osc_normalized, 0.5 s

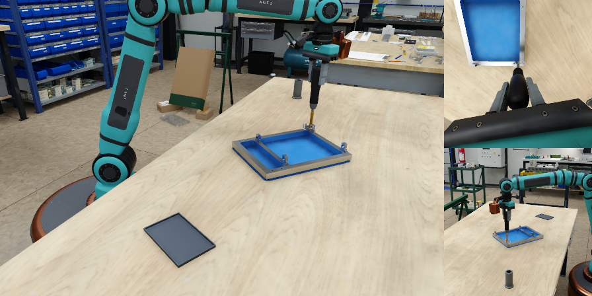R 752 244 213, -1 -1 -100, -83 56 0, 35. Base. Camera 826 -944 518, -30 85 -44, 94 33 0

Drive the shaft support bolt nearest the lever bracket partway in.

[0.003, -0.002, -0.030, 0.000, 0.000, 0.000, 1.00, 0.000, 0.000, 0.000]
